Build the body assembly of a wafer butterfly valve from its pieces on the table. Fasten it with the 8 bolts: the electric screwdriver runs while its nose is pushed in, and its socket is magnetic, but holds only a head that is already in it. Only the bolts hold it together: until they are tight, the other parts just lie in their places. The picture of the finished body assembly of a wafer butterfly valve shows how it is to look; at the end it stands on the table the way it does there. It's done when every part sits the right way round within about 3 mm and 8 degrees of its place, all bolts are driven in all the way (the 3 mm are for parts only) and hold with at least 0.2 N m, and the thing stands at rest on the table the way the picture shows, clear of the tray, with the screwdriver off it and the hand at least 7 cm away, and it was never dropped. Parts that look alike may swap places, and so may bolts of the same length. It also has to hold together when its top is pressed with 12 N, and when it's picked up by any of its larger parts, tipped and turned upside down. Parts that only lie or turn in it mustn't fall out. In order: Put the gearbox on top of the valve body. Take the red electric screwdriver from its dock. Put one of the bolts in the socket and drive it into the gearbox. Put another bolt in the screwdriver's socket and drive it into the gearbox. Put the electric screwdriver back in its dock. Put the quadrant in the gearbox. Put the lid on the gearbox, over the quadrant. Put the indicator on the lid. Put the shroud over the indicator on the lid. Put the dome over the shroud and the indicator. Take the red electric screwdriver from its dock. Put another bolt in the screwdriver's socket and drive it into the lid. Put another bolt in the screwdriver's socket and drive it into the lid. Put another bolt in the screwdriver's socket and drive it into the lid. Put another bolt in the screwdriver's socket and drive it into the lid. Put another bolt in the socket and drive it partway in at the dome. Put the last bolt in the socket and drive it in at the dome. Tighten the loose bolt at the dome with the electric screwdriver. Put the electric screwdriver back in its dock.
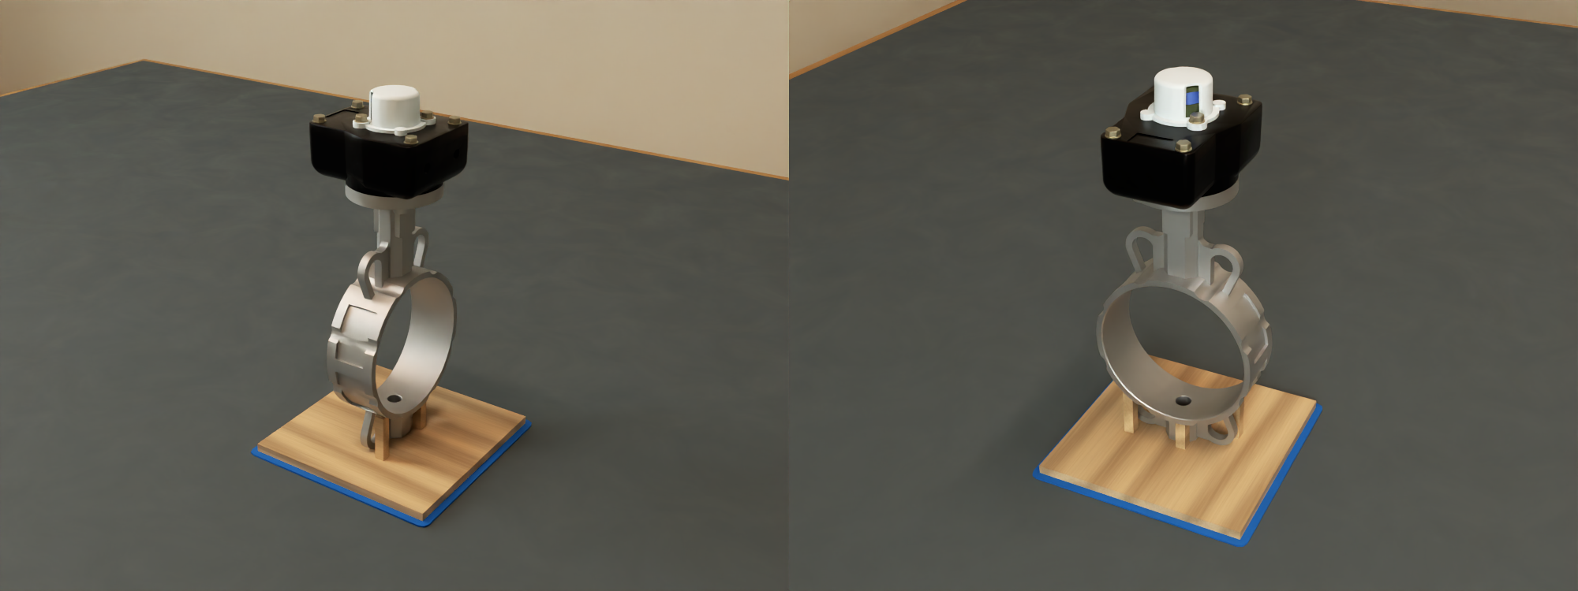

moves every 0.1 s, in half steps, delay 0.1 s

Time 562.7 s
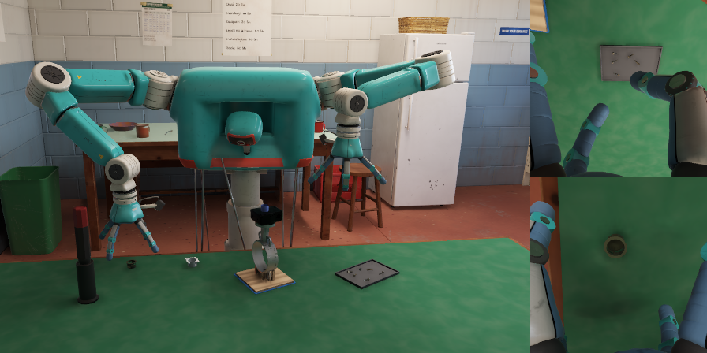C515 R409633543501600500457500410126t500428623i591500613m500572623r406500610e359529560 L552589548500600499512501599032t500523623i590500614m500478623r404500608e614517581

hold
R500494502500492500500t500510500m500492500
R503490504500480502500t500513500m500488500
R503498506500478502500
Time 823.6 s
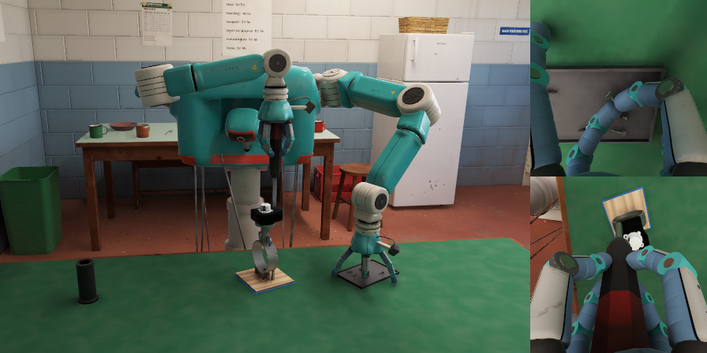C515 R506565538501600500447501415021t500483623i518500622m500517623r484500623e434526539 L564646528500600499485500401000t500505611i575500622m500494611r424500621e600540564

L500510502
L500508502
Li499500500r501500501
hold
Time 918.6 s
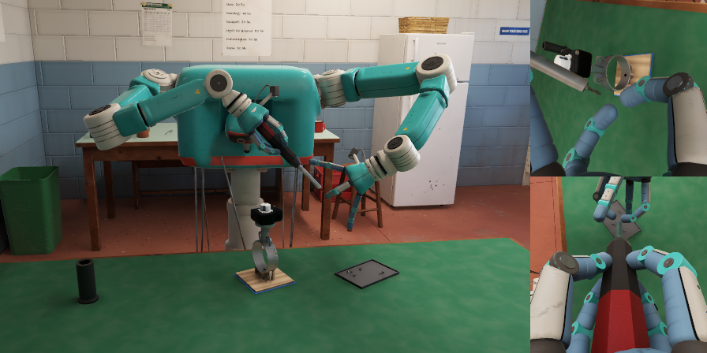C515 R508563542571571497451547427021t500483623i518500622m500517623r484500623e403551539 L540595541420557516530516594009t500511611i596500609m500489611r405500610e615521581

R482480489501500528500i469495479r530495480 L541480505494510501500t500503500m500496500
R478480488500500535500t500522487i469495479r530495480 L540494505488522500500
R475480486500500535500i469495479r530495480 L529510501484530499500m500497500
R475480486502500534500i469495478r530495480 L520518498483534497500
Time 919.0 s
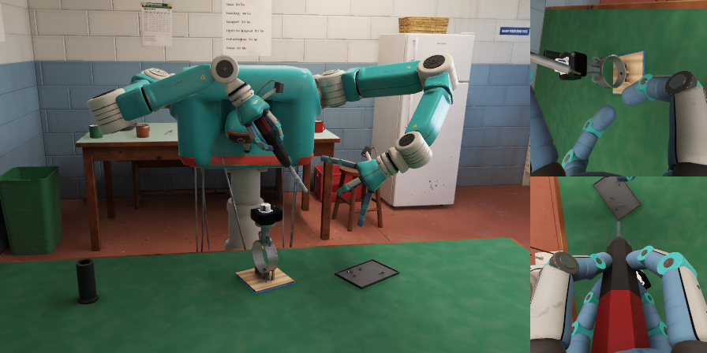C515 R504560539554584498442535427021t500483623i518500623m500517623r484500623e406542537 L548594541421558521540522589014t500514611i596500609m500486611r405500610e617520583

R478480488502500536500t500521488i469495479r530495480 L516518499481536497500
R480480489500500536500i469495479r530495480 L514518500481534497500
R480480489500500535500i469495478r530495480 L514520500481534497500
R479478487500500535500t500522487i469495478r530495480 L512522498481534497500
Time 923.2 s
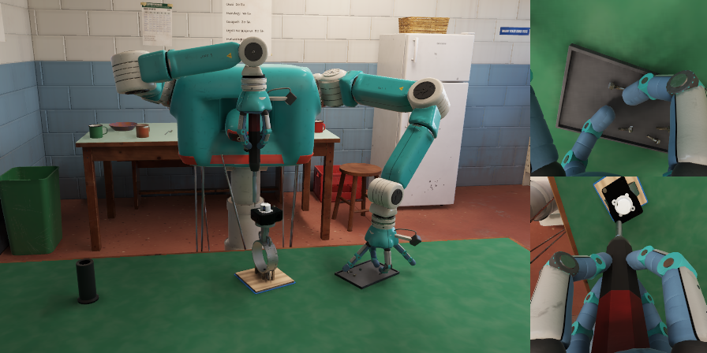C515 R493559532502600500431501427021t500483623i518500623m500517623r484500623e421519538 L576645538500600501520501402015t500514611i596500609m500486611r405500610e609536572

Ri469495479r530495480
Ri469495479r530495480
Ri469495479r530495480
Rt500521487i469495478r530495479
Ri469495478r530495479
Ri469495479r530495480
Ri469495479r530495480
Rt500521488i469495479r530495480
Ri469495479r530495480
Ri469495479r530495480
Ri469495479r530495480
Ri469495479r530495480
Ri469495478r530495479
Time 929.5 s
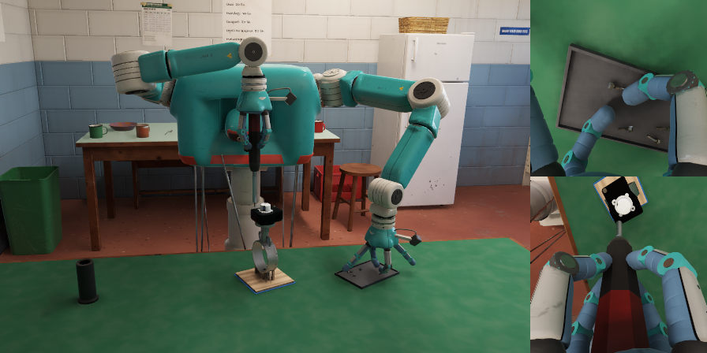C515 R493559532502600500431501427021t500483623i518500623m500517623r484500623e421519538 L576645538500600501520501402015t500514611i596500609m500486611r405500610e609536571

Ri469495479r530495480
Ri469495479r530495480
Ri469495479r530495480
Ri469495479r530495480
Ri469495479r530495480
Ri469495479r530495480
Ri469495479r530495480
Ri469495479r530495480
Ri469495479r530495480
Ri469495479r530495480
R498496502i469495479r530495480 L500500502500502500500
R496500501i469495479r530495480 L500508502498506498500
R496504499i469495479r530495480 L502514502498508498500
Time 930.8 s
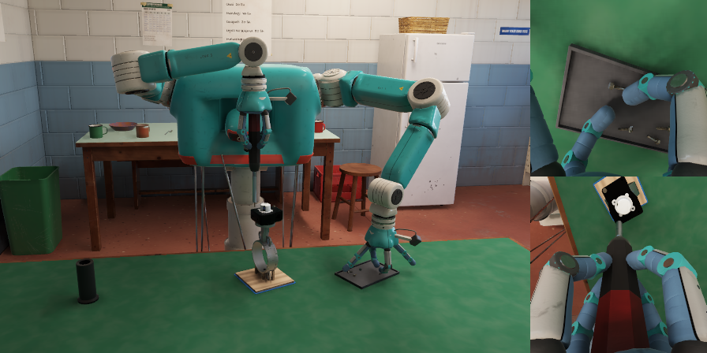C515 R493559532502600500431501427021t500483623i518500623m500517623r484500623e421519538 L576645538500600501520501402015t500514611i596500609m500486611r405500610e609536571

R496506499i469495479r530495480 L502514502498504500500
R498504500i469495479r530495480 L500512502
R498502502i469495479r530495480
R500504502i469495479r530495480 Lt500501501
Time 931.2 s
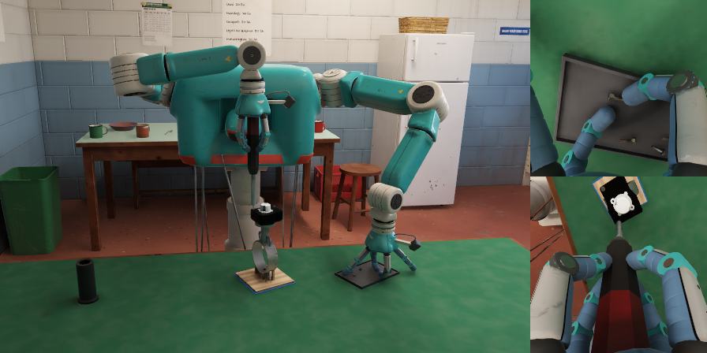C515 R492561531502600500431501427021t500483623i518500622m500517623r484500623e420520537 L576648538501600500516499401014t500514610i596500609m500486610r405500610e608539571

R500504500i470495479r530495480 L500502502
Ri470495479r530495480
Ri470495479m500471481r530495480 Lt500501502m500498502
Ri470495479r530495480
Ri470495479r530495480 Lt500502502
Ri470495479r530495480
Ri470495479r530495480
Ri470495479r530495480 Lm500498502
Ri470495479r530495480 Lt500503502
Ri470495479r530495480
Ri470495479r530495480 Lm500497502
Ri470495479r530495480 Lm500497503
Ri470495479r530495480
Ri470495479r530495480 Lt500504503
Ri470495479r530495480
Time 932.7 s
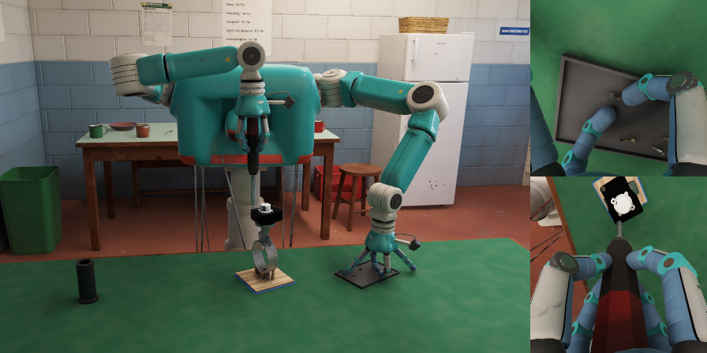C515 R492562531502600500431501427021t500483623i518500622m500517623r484500623e420520537 L576648538501600499516499401014t500514611i596500609m500486611r405500610e608539571

Ri470495479r530495480 Lm500496503
Ri470495479r530495480
Ri470495479r530495480
Ri470495479r530495480
Ri470495479r530495480 Lt500504503m500495503
R500500500i470495480r530495480
R502496502i470495480r530495480
R502494502i470495480r530495480
R500496502i470495480r530495480 Lt500505503
R498500500i470495479r530495479
R498504500i470495479r530495479
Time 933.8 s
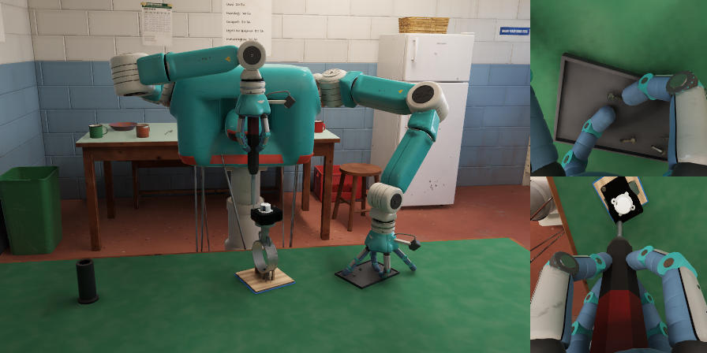C515 R492561532502600500431501427021t500483623i518500622m500517623r484500623e420520537 L576648538501600499516499401015t500514611i596500609m500486611r405500610e608539571

Ri470495480r530495480 Lm500495503
R500504500i470495480r530495480
Ri470495480r530495480
Ri470495480r530495480 Lt500504503
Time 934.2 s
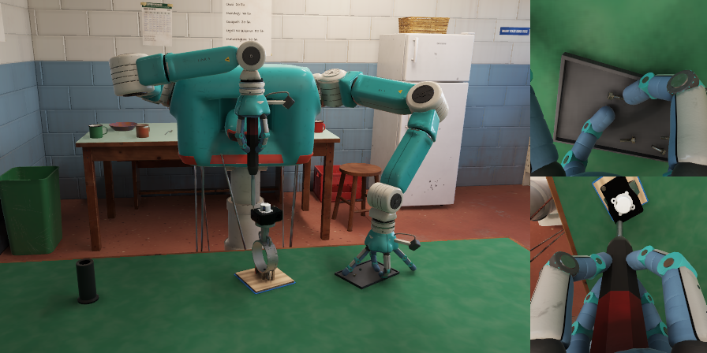C515 R492562532502600500431501427021t500483623i518500622m500517623r484500623e420520537 L576648538501600499516499401016t500515611i596500609m500486611r405500610e608539571

Ri470495480r530495480
Ri470495479r530495479
Ri470495479r530495479
Ri470495479r530495479
R500494502i470495479r530495479
Ri470495479r530495479
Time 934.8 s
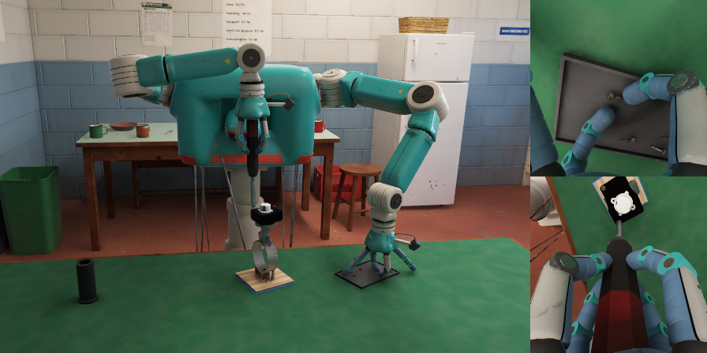C515 R492563532502600500431501427021t500483623i518500622m500517623r484500623e420521537 L576648538501600499516499401016t500515611i596500609m500485611r405500610e608539571

Ri470495479r530495479 Lm500496503
Ri470495479r530495479
Ri470495479r530495479
Ri470495479r530495479
Ri470495479r530495479 Lt500503503m500496504
Ri470495479r530495479
Ri470495479r530495479
Ri470495479r530495479 Lm500497503
Ri470495479r530495479
R500504502i470495479r530495479
R502510502i470495479r530495479
R502512502t500521487i470495479r530495479
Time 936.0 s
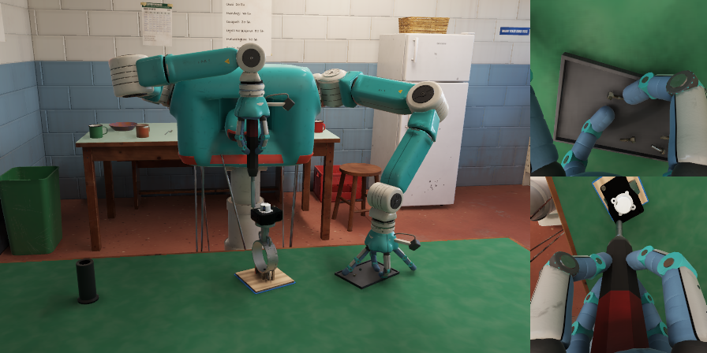C515 R492563532502600500431501427021t500483623i518500622m500517623r484500623e420521537 L576648538501600499516499401016t500515612i596500609m500485611r405500610e608539571

R502512500t500521488i470495480r530495480
R502508500i470495480r530495480
R502508500500500502500i470495480r530495480
R502508500i470495480r530495480
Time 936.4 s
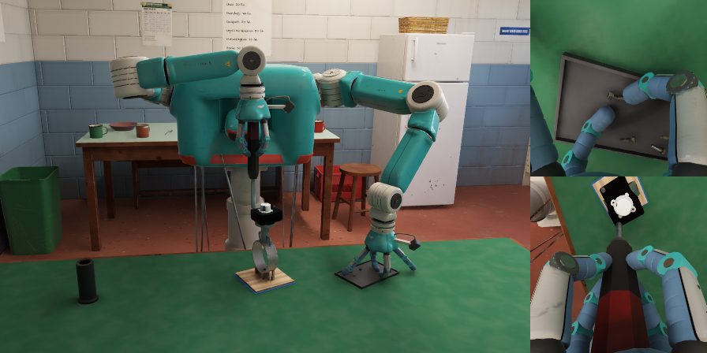C515 R492564532502600500431501427021t500483623i518500622m500517623r484500623e420522537 L576648538501600499516499401016t500515612i596500609m500485611r405500610e608539571

R502510500i470495480r530495480 Lt500503502
Ri470495480r530495480
Rt500520489i470495480r530495480
R500510500i470495480r530495480
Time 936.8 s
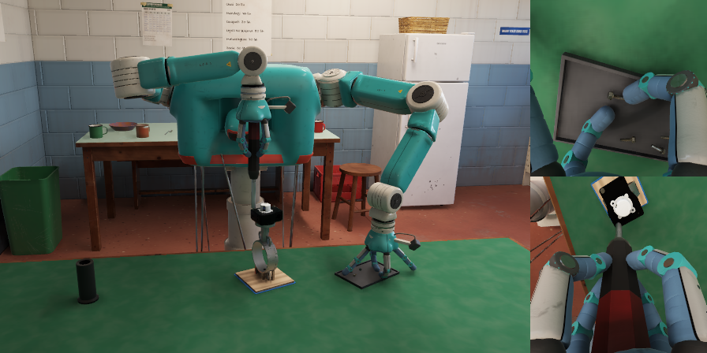C515 R493564532502600499431501427021t500483623i518500622m500517623r484500623e420522537 L576648538501600499516499401016t500515612i596500609m500485611r405500610e608539571

Rt500520488i470495480r530495480
Rt500521488i470495480r530495480
Ri470495480r530495480 Lt500502502
Ri470495480r530495480e504530497
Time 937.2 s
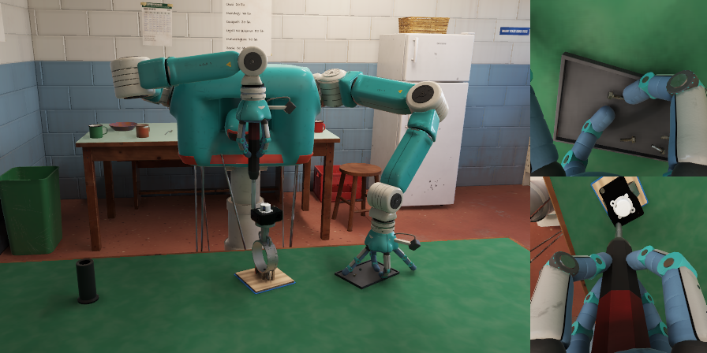C515 R493564531502600499431501427021t500483623i518500622m500517623r484500623e420522537 L576648538501600499516499401016t500515611i596500609m500486611r405500610e608539571

Rt500520488i470495480r530495480 Lm500497502
Ri470495480r530495480
R500506500i470495480r530495480
R500506502i470495480r530495480 Lt500502501
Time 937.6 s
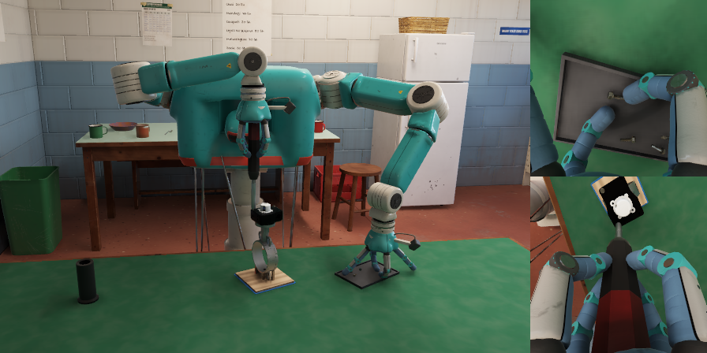C515 R492565531502600499431501427021t500483623i518500622m500517623r484500623e421525537 L576648538501600499516499401016t500515611i596500609m500485611r405500610e608539571

Ri470495480r530495480
Ri470495480r530495480
Ri470495480r530495480
Ri470495480r530495480
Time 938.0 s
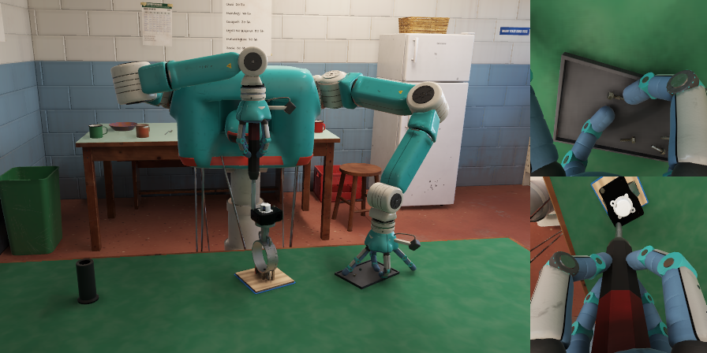C515 R493565531502600499431501427021t500483623i518500622m500517623r484500623e421525537 L576648538501600499516499401016t500515611i596500609m500485611r405500610e608539571

Ri470495480r530495480
Ri470495480r530495480
Ri470495480r530495480
Ri470495480r530495480
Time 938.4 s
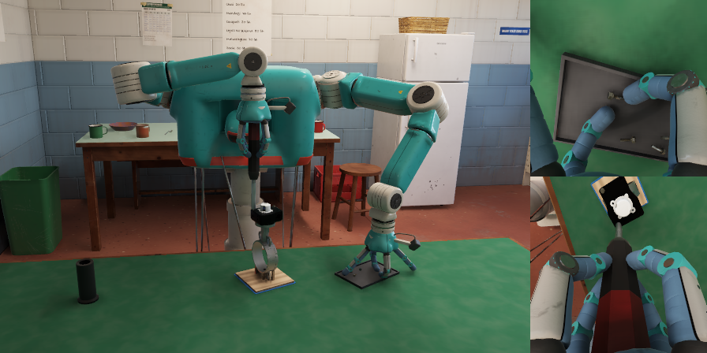C515 R493565531501600499431501427021t500483623i518500622m500517623r484500623e421525537 L576648538501600499516499401016t500515611i596500609m500485611r405500610e608539571

Rt500521488i470495480r530495480
Ri470495480r530495480 Lm500498502
R500506502i470495480r530495480
Ri470495480r530495480 Lt500499501m500501502
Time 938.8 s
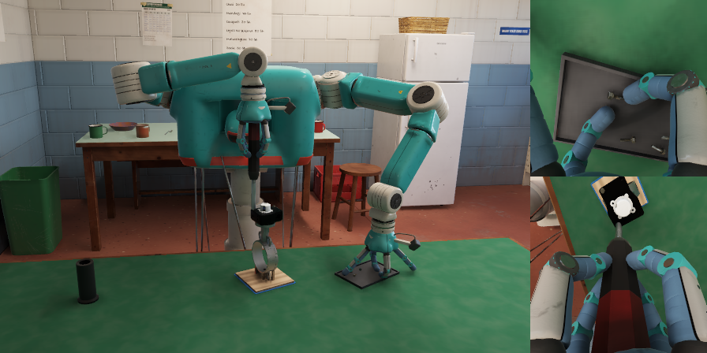C515 R493565531501600499431501427021t500483623i518500622m500517623r484500623e421525537 L576648538501600499516499401016t500515611i596500609m500485611r405500610e608539571

R500506500i470495480m499471481r530495480 Lt500495500m500505500
R500506500t500520488i470495480m499471481r530495480
Ri470495480m499471481r530495480 Lt500495500m500505500
Ri470495480m499471481r530495480 Lt500496500m500504500
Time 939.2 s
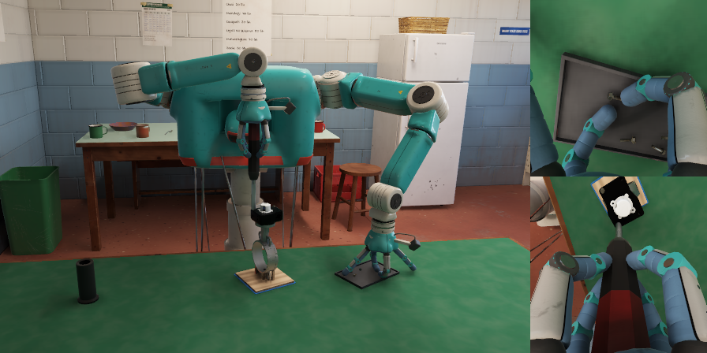C515 R493565531501600500431501427021t500483623i518500622m500517623r484500623e421525537 L576648538501600499516499401008t500511611i596500609m500490611r405500610e608539571

Rt500521488i470495480m499471481r530495480 Lt500496501m500504501
R500506502i470495480m499471481r530495480 Lt500496501m500504501
Ri470495480m499471481r530495480 Lt500496501m500504501
Rt500520488i470495480m499471481r530495480 Lt500500499m500501500r499500499
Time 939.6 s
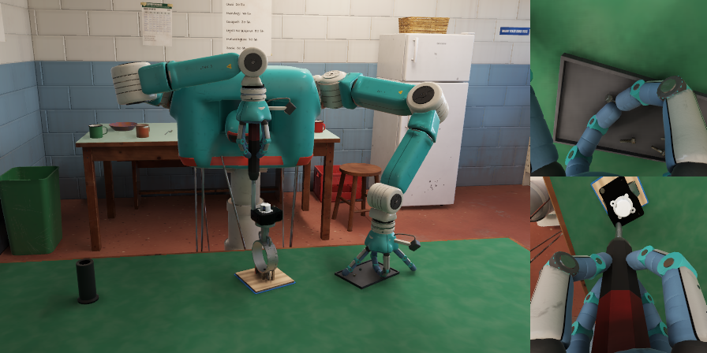C515 R493565531501600500431501427021t500483623i518500622m500517623r484500623e421525537 L576648538501600499516499401000t500506610i596500609m500494610r405500610e608539571

Ri470495480m499471481r530495480 Lt500498497i498500502m500504496r501500500
R500506500i470495480m499471481r530495480 Li496500503r502500501
Rt500521488i470495480m499471481r530495480 Lt500496498m500505497r502500502
Ri470495480m499471481r530495480 Li497500503m500505498
